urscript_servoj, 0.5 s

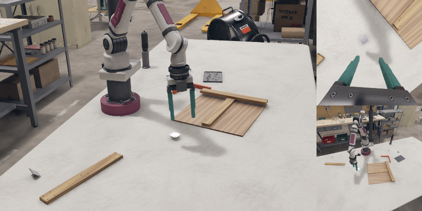R joints 34 29 108 -11 44 20, 337 -229 871, 8 -4 -100, 92 39 6, 59. Camera 624 -1317 1419, -30 86 -41, 95 31 -4
servoj([0.6002, 0.5081, 1.8823, -0.1873, 0.7699, 0.3549])
rq_move(66)

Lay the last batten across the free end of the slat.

servoj([0.8794, 0.5835, 1.7813, -0.2054, 0.8291, 0.3088])
